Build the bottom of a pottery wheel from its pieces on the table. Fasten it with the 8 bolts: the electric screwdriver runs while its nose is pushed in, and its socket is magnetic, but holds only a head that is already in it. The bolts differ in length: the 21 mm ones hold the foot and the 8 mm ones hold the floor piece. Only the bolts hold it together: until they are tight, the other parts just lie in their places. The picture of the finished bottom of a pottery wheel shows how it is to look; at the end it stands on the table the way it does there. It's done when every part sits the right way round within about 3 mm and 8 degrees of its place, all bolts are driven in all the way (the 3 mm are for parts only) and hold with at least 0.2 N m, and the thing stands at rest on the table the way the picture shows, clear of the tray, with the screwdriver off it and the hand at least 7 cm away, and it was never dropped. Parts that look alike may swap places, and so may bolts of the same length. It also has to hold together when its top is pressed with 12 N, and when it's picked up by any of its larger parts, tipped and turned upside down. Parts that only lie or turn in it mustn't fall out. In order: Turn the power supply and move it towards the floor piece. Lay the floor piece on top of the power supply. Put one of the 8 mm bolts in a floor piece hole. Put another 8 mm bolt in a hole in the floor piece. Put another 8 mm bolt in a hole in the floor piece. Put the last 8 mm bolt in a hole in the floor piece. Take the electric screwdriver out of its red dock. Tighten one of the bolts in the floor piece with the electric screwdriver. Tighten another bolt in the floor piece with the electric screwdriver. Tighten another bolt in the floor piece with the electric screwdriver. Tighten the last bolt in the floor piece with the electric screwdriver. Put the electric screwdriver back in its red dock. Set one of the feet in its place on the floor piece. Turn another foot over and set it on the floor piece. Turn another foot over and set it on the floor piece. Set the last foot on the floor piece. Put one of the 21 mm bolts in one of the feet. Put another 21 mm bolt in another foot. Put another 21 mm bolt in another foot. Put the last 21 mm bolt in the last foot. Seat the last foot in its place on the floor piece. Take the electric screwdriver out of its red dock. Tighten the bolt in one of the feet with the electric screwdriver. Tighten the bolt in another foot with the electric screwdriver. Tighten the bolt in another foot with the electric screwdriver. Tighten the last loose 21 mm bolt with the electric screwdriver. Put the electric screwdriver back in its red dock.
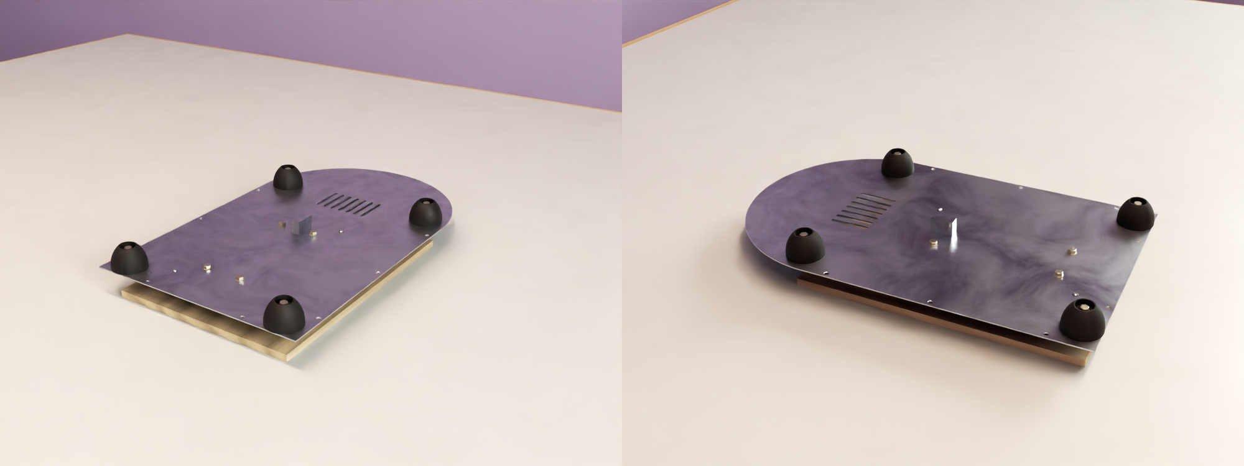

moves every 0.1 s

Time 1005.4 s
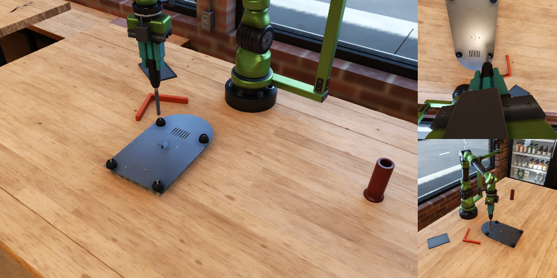C539 R468627475500600500405500530028e530551519

R496513503
R499507501
hold
hold
hold
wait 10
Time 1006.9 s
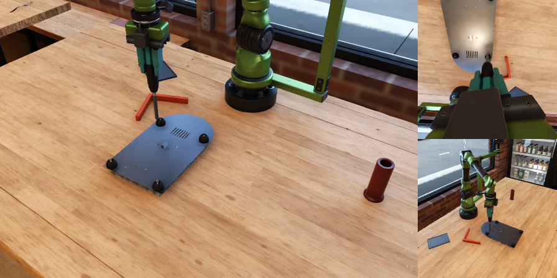C539 R467630476500600500405500530028e529552518

R501499502
R501500505
R502500507
R503500509
R503501508
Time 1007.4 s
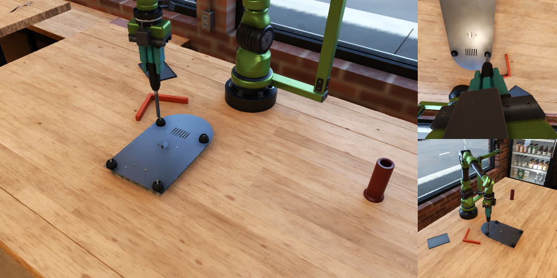C539 R468631479500600500405500530028e530551519

R502502506
R501502504
R500501502
hold
R500501500
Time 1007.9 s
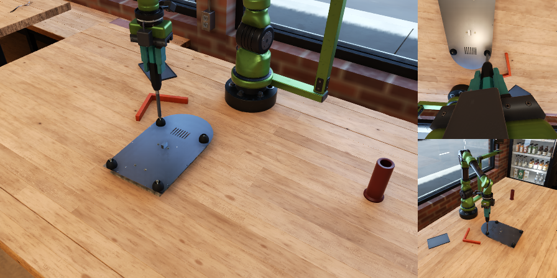C539 R468632480500600500405500530028e531551520

hold
R500501500
hold
R500501500
hold
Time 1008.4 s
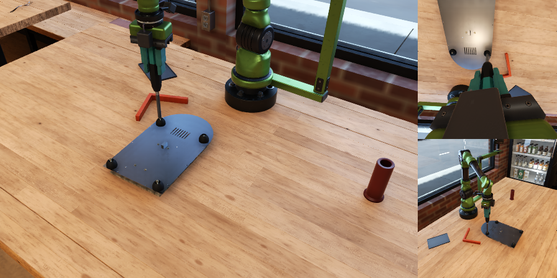C539 R468633480500600500405500530028e531551520

R500501500
hold
R500501500
hold
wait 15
R500501499
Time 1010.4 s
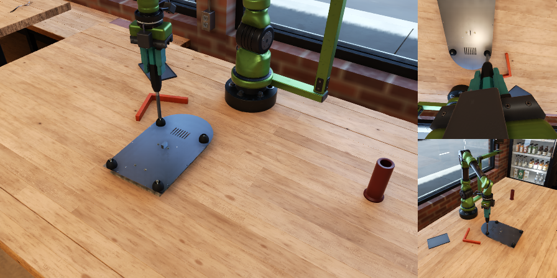C539 R468633480500600500405500530028e530551520

hold
R501501499
R502501500
R503501500
R503501501
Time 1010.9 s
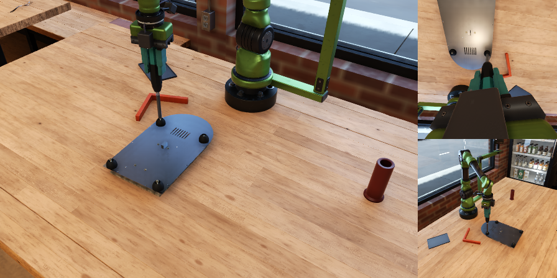C539 R468633480499600500405499530028e531551520

R501501502
R500501503
R499501503
R498501503
R497501502
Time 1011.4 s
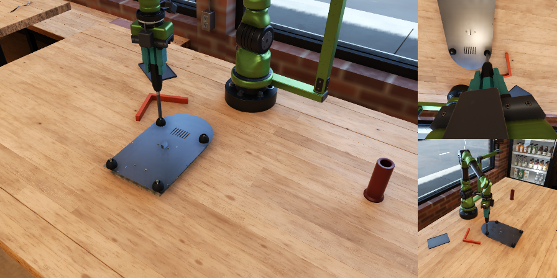C539 R468633481500600499405500530028e531551521

R497501500
R497501499
R498501498
R499500497
R501500497
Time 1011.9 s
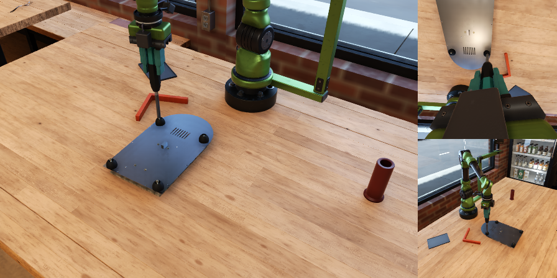C539 R467633481500600500405500531028e530551520

R502500497
R503500498
R504500499
hold
R501500502
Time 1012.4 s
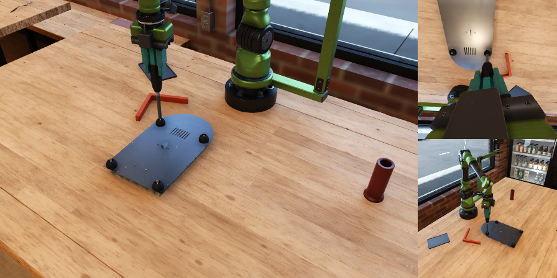C539 R468633480499600500405499531028e531551520

R499500502
hold
hold
hold
hold
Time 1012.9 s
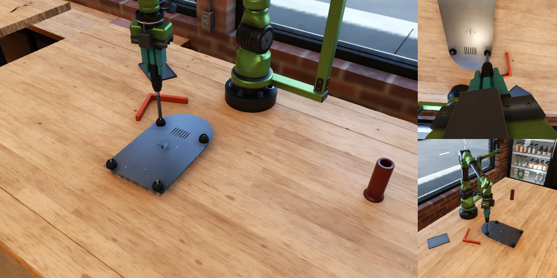C539 R468633481500600500405500530028e531551520

hold
hold
hold
hold
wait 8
R500502500
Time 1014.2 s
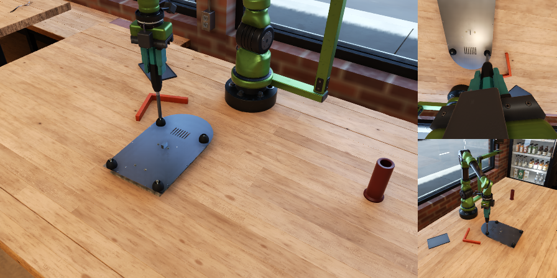C539 R468633481500600500405500530028e531551520

R500504500
R500505500
R500506500
R500506501
R501506501
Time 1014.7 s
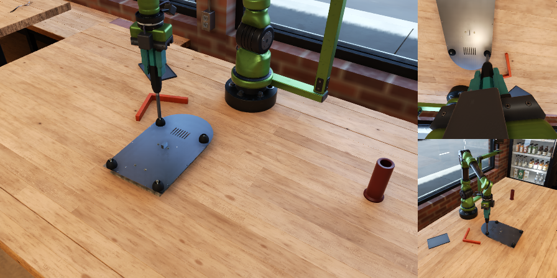C539 R468634481500600500405500530027e531551520

R501505500
hold
hold
hold
hold
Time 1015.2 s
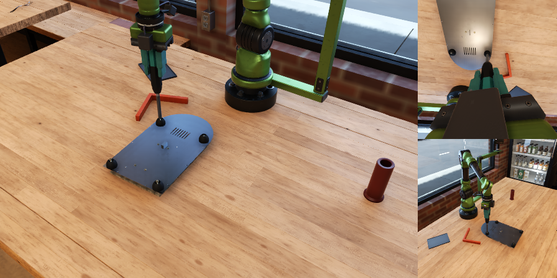C539 R468634481500600500405500530028e530551520

hold
R500504500
hold
hold
hold
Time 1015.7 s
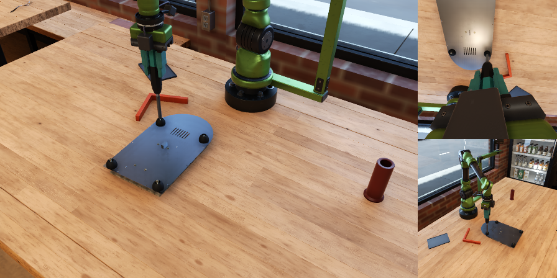C539 R468634480500600500405500530028e530551520

hold
R500504500
hold
hold
hold
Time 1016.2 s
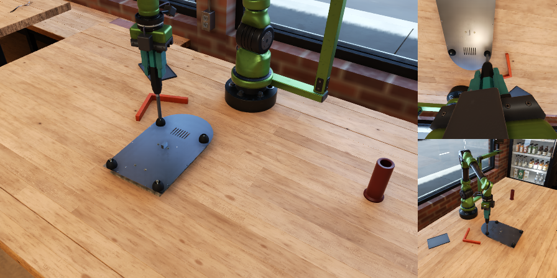C539 R468635480500600500405500530028e530551520

R501504501
hold
hold
R500504500
hold
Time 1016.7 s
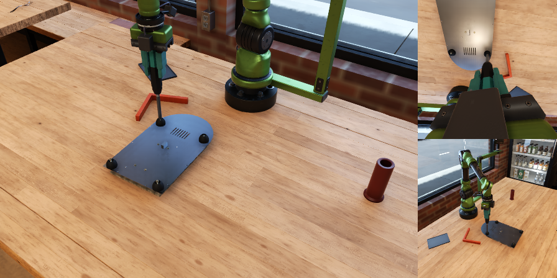C539 R468635481500600500405500530028e530551520

hold
hold
hold
hold
hold
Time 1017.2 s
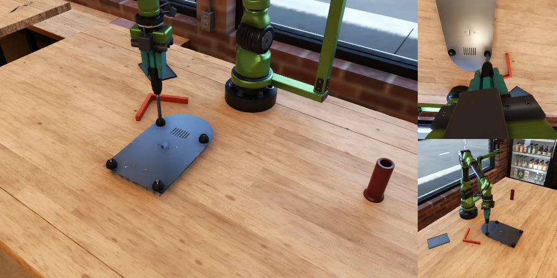C539 R468635480500600500405500530028e530551520

R500504500
hold
hold
R501504501
hold
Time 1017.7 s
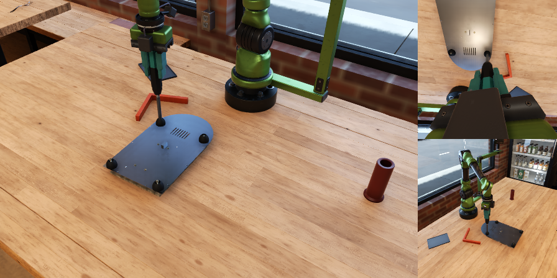C539 R468635481500600500405500530028e530551520

R500504500
hold
hold
hold
hold
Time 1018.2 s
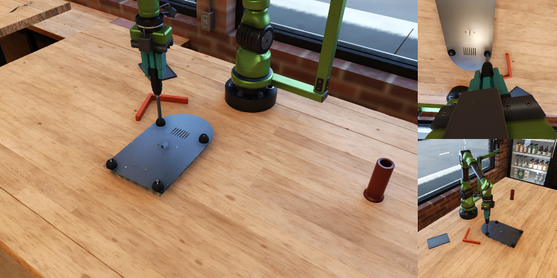C539 R468635480500600500405500530028e530551519

hold
hold
hold
hold
R500504501
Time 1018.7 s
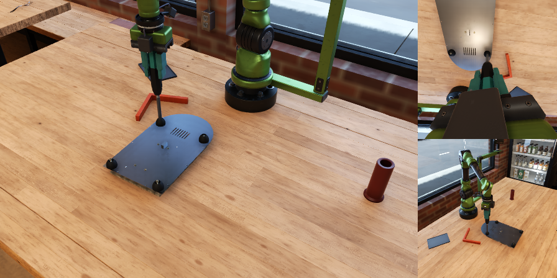C539 R468636480500600500405500531028e530551519

hold
hold
hold
hold
hold
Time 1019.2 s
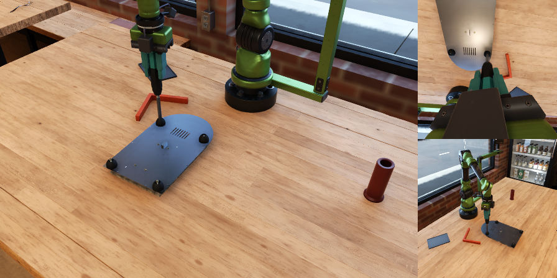C539 R468636481500600500404500529028e530551519

hold
hold
hold
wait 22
R500502500
R500493500
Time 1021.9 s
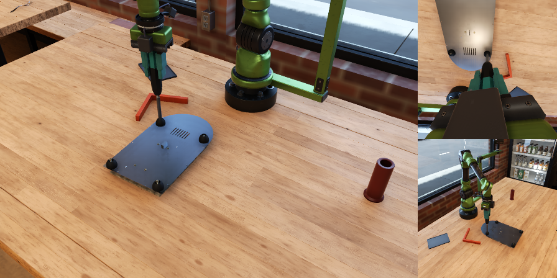C539 R468635481500600500405500530028e530551519

R500482500
R495475490500494500500
R489474476500485500500
R483481466500479500500
R480488460500476500500
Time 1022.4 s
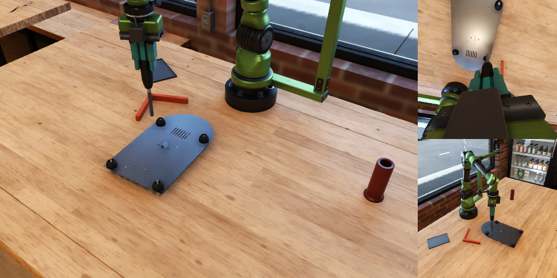C539 R463625470500600500400500508028e527552515

R479492458500474500500
R480494458499473501500
R480496459499474501500
R480499458500474501500
R480502458500474500500
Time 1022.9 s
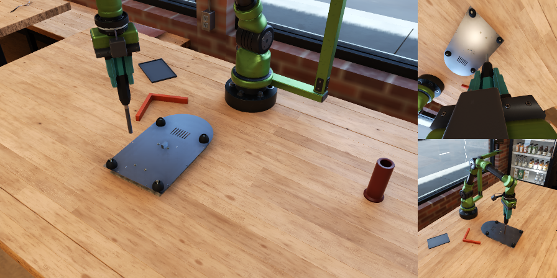C539 R453623450500600501406500465028e513559499

R480503459499475500500
R481505464499478501500
R485508470499482501500
R491513481500488500500
R496516491500494500500
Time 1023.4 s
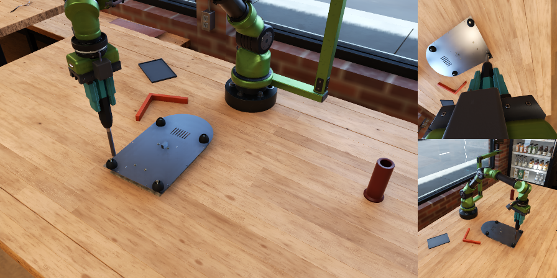C539 R445628432500600501426501433028e501571486

R498511497
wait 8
R500500500
hold
hold
hold
hold
hold
R498499502
